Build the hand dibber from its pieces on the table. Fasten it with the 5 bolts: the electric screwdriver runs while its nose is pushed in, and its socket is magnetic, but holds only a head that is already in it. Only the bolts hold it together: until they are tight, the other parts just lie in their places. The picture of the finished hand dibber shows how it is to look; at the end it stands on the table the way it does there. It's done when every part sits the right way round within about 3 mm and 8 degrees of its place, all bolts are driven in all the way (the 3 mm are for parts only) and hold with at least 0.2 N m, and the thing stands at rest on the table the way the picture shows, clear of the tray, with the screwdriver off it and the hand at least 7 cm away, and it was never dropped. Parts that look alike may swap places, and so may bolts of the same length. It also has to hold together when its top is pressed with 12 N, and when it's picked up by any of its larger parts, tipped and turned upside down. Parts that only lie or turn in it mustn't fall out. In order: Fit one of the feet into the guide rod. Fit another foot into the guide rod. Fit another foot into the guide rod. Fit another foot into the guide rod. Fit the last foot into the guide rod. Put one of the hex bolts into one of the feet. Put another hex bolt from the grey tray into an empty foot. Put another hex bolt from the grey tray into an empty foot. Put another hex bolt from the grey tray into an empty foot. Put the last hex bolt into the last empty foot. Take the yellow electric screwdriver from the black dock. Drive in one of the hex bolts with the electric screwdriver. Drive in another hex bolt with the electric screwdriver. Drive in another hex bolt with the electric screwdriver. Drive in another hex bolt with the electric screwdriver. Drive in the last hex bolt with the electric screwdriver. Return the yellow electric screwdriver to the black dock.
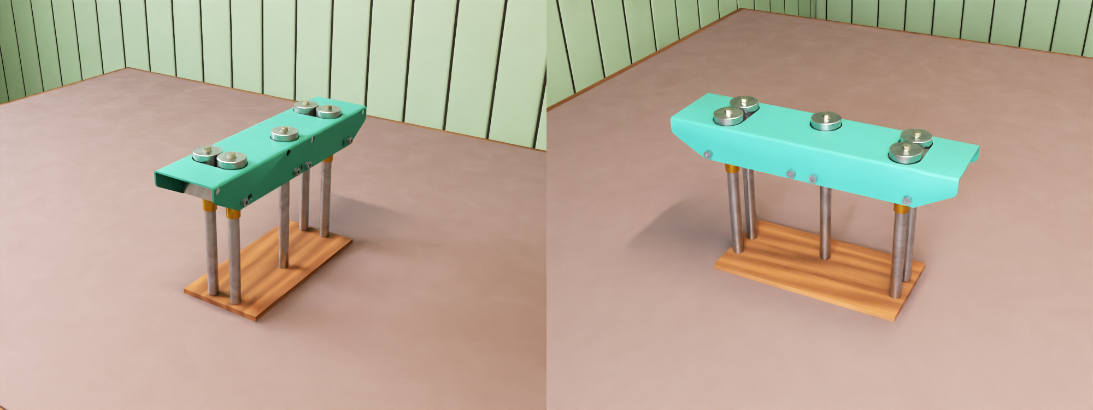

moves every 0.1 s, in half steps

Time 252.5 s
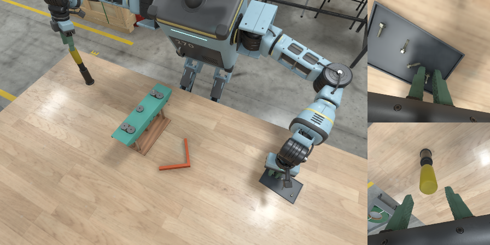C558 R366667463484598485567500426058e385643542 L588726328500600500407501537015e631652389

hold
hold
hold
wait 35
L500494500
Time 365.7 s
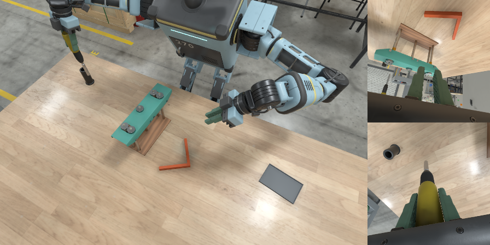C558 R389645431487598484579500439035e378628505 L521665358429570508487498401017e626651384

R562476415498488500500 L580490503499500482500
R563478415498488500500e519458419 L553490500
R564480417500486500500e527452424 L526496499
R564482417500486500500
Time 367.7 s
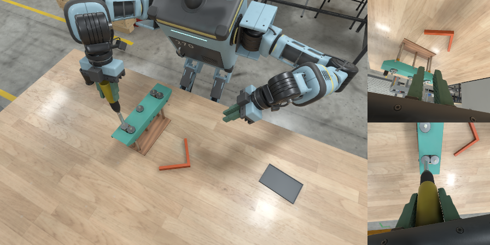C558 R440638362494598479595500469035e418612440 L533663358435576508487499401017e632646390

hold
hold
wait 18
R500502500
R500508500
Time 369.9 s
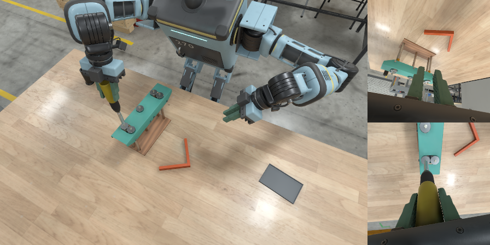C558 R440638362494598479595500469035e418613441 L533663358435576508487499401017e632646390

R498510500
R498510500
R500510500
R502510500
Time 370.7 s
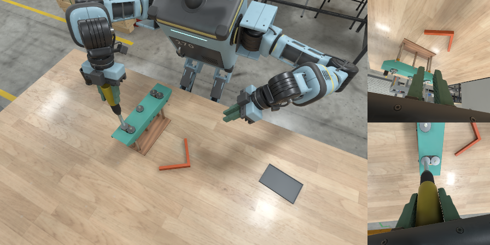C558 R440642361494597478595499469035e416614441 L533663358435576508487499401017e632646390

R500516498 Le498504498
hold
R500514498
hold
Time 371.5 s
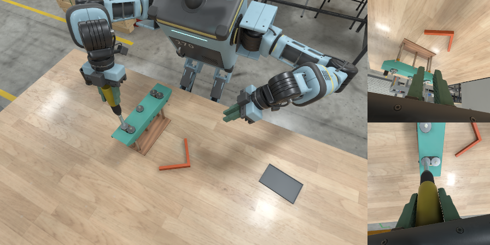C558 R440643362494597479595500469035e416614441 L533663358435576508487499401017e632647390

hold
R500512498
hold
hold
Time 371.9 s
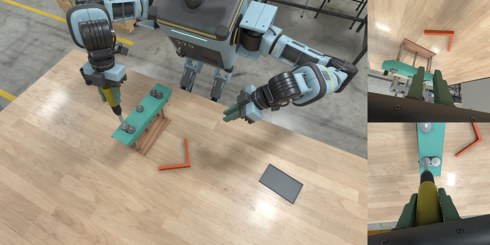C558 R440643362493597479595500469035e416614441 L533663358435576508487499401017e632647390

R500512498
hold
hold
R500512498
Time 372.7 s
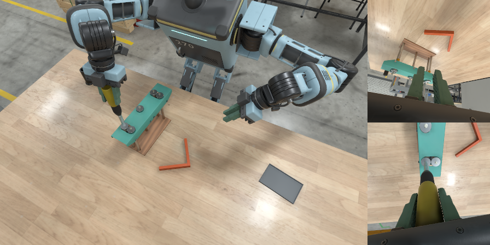C558 R440643362493597479595500469035e416615441 L533663358435576508487499401017e632647390

R500512500
hold
R500512498
hold
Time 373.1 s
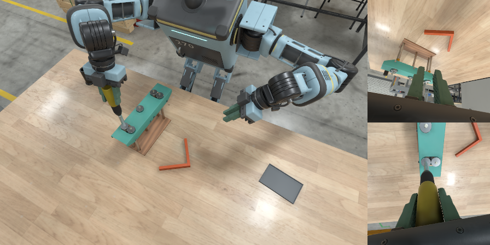C558 R440643362493597478595500469035e416615441 L533663358435576508487499401017e632647390

hold
R500512498
hold
hold
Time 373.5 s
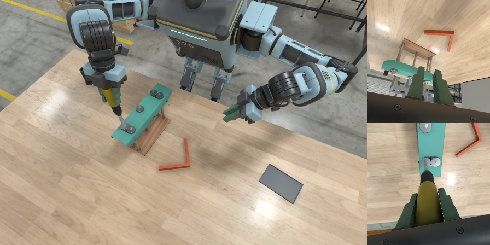C558 R440643362493597479595500469035e416615441 L533663358435576508487499401017e632647390

hold
R498512498
hold
hold
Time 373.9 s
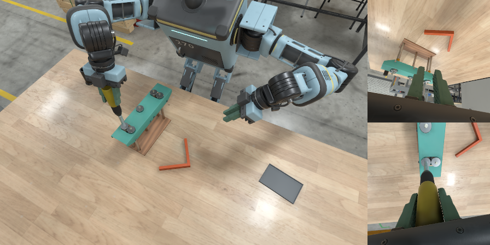C558 R440644362494597479595499469035e416615441 L534663358435576508487499401017e632647390

R500512498
hold
hold
hold
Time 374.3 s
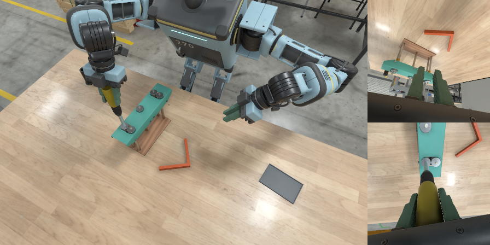C558 R440644362494597479595500469035e416615441 L533663358435576508487499401017e632647390

hold
hold
R500512498
hold
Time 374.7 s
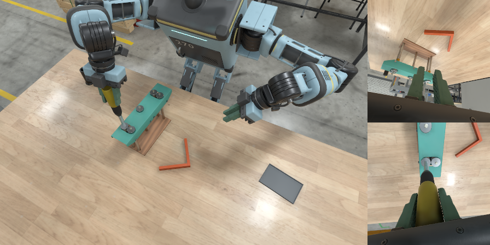C558 R440644362494597479595500470035e416615441 L533663358435576508487499401017e632647390

hold
R500512498
hold
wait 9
R500510498
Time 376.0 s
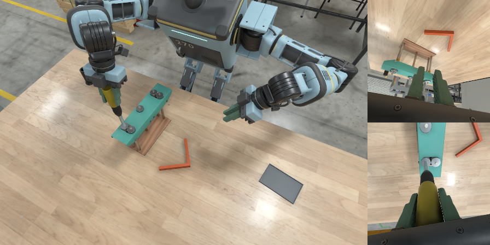C558 R440644362493597479595500469035e416615441 L533663358435576508487499401017e632647390

R498502498
R500488498
R502470498
R509456494
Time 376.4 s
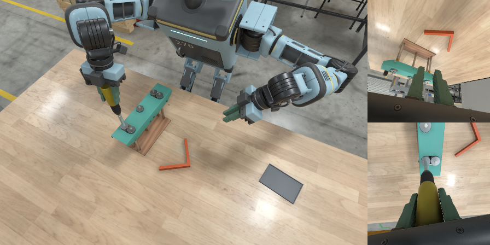C558 R440640361494598479595500469035e417614440 L533663358435576508487499401017e632647390

R529462482
R540486474
R531506480
R515512491
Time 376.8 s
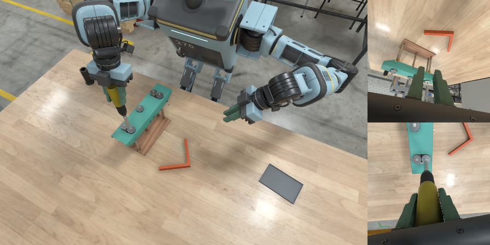C558 R447638357494598479595500469035e426612437 L534663358435576508487499401017e632647390

hold
hold
hold
hold
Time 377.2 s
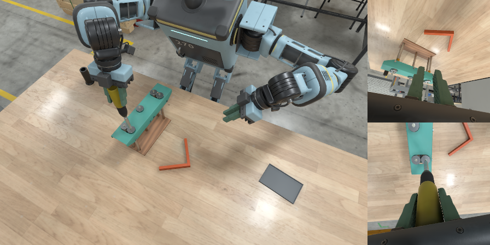C558 R447639357494598479595500469035e425612437 L533663358435576508487499401017e632647390

hold
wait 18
R500500500
R500502502
R500506502
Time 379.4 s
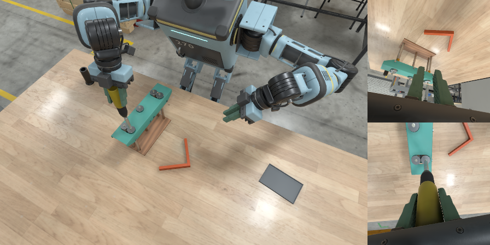C558 R447639357494598479595500469035e425612437 L533663358435576508487499401017e632647390

R500506502
R498508500
R498508500
R500508500
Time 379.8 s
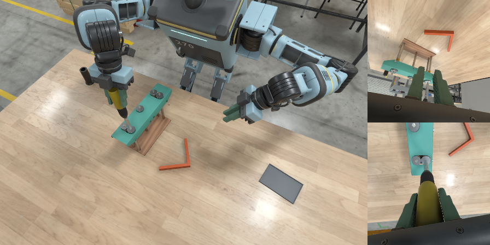C558 R447641357494598479595499469035e424613437 L533663358435576508487499401017e632647390

R502512500
R500516498
R500516498
R502514500
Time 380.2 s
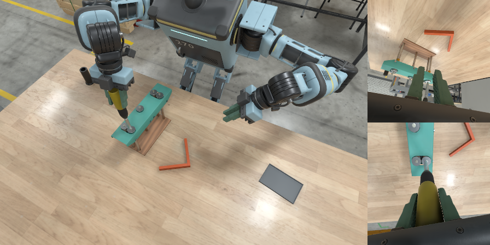C558 R447642357494598479595499469035e424614437 L533663358435576508487499401017e632647390

R502516500
hold
R500512498
hold
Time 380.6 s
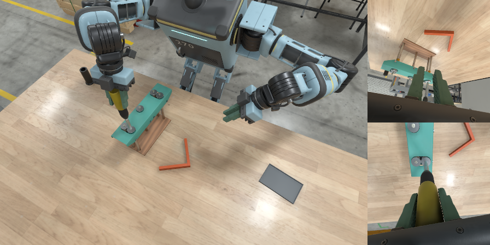C558 R447642357494597479595499469035e423614437 L533663358435576508487499401017e632647390

R502512498
hold
hold
hold
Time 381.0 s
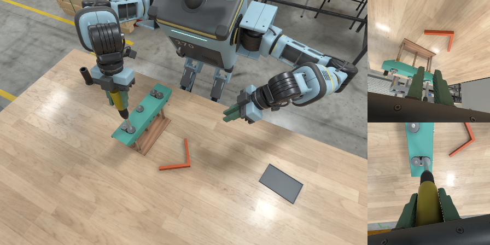C558 R447642357493597479595500469035e423614437 L533663358435576508487499401017e632647390

R500512498
hold
R500512498
hold
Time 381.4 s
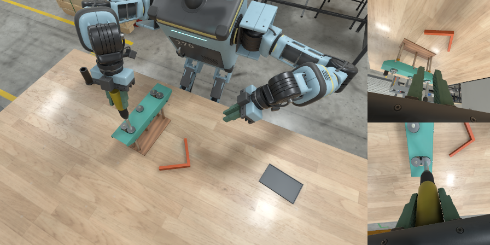C558 R447643357494597479595500469035e423614437 L533663358435576508487499401017e632647390

R500512498
hold
R500512498
hold
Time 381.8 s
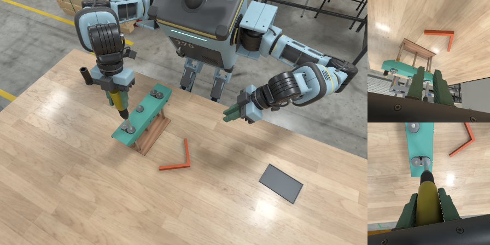C558 R447643357494597479595500469035e423614437 L533663358435576508487499401017e632647390

hold
hold
R500512498
hold
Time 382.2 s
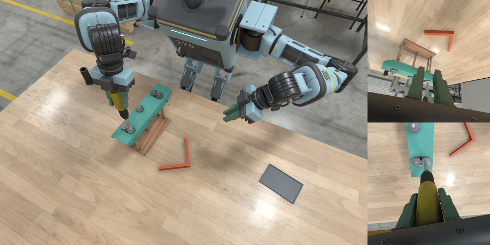C558 R447643357494597479595499469035e423614437 L533663358435576508487499401017e632647390

R500512498
hold
hold
hold
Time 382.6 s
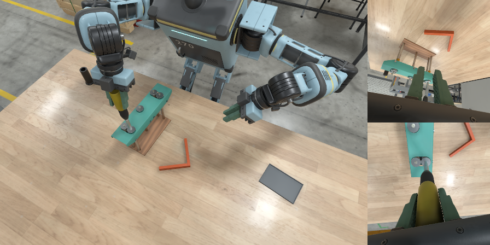C558 R447643357494597479595499469035e423614437 L533663358435576508487499401017e632647390

R500512498
hold
hold
R500512498
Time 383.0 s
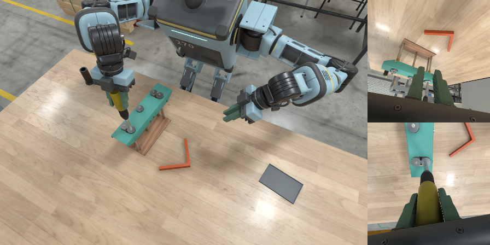C558 R447643357494598479595499469035e423615437 L533663358435576508487499401017e632647390

hold
hold
hold
hold
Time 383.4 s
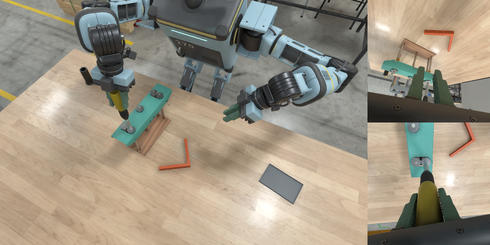C558 R447643357494598479595499469035e423615437 L533663358435576508487499401017e632647390

R500512500
hold
R500512498
R500512498
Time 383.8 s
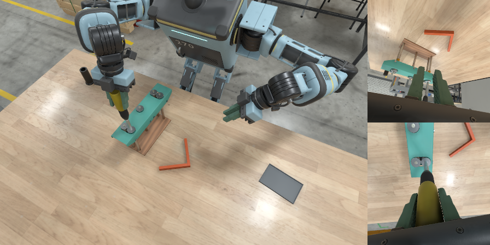C558 R447644357494597479595499469035e422615437 L533663358435576508487499401017e632647390

hold
hold
R500512498
hold
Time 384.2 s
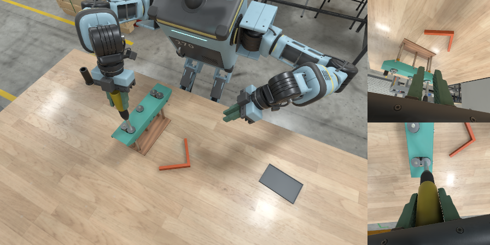C558 R447644357494597479595500469035e422615437 L533663358435576508487499401017e632647390

hold
hold
hold
R498512500
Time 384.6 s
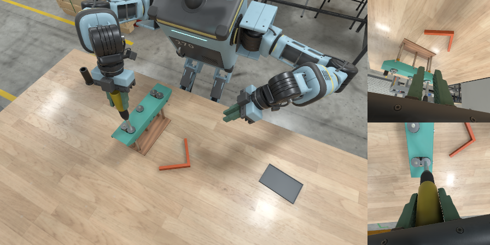C558 R447644357494597478595500469035e422615437 L533663358435576508487499401017e632647390

hold
hold
R500512498
hold
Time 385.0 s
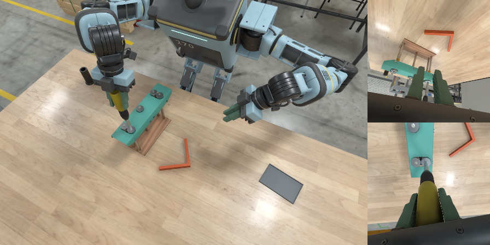C558 R447644358494597478595499469035e422615437 L533663358435576508487499401017e632647390

hold
hold
hold
hold
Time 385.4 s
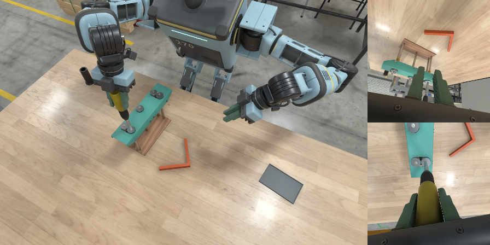C558 R447644358494597478595499469035e422615437 L533663358435576508487499401017e632647390

R500506498
R500494498
R503478506
R506462519
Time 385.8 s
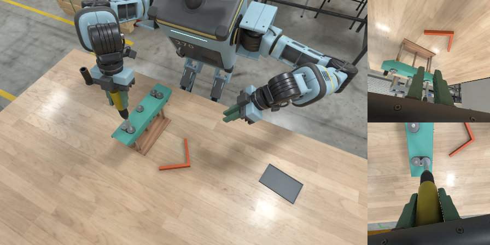C558 R447641358493597479595500469035e423614437 L533663358435576508487499401017e632647390

R510450545
R515468568
R518490584e445486543
R516498588
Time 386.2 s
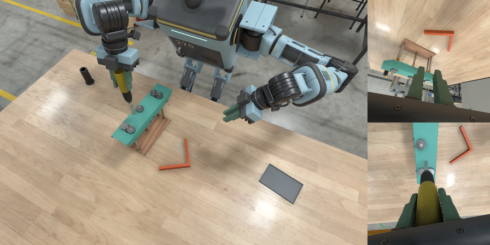C558 R450636373493597478595500469035e415610444 L533663358435576508487499401017e632646390

R516502576
R513512548
R508514523
R503508507
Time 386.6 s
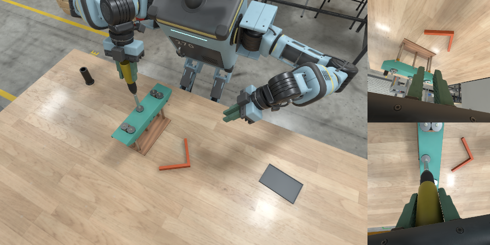C558 R452638382494598479595500469035e409610449 L533663358435576508487499401017e632646390

hold
hold
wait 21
R500500500
R500504502
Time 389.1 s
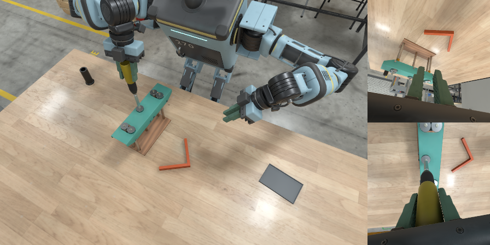C558 R452638382494598479595500469035e409610449 L533663358435576508487499401017e632646390

R500508502
R500510500
R500510500
R500510500
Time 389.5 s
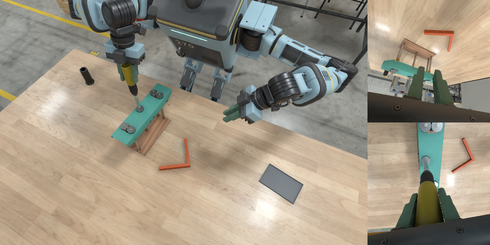C558 R452641382494598479595499469035e408611449 L533663358435576508487499401017e632646390

R500510500
R500512500
R500514498
R500514498
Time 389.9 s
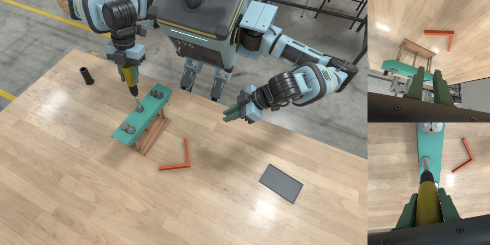C558 R453642382494598479595499469035e407612449 L533663358435576508487499401017e632646390

R500512500
R502512500
R502512500
hold
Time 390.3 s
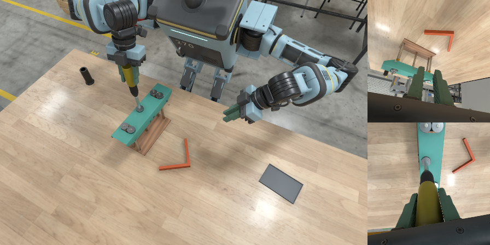C558 R453642382493597479595500469035e407612449 L533663358435576508487499401017e632646390

hold
hold
hold
R500512498
